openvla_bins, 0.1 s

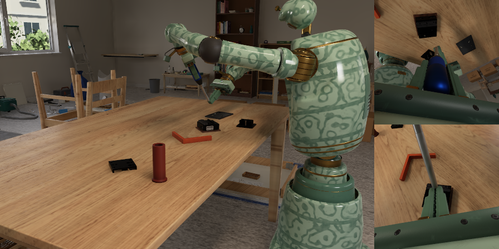R 113 -112 1619, -60 74 -31, -63 -19 76, 2. L 38 -224 1529, 41 74 54, -13 -53 84, 34. Base. Camera 427, 0 -97 -25

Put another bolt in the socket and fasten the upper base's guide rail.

128 129 128 128 128 128 37 128 128 128 128 128 128 0 128 128 128
